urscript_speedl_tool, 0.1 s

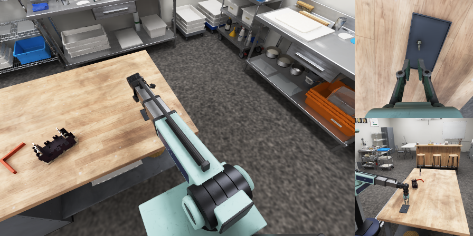R -209 840 689, 8 100 6, 67 -1 -74, 17. Base. Camera 899, 0 82 58, 100 0 0

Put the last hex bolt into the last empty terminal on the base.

speedl(in_tool([0.116, 0.032, 0.049, 0.00, 0.11, 0.05]), a=5)
rq_move(209)
set_base([0.000, 0.000, 0.00])
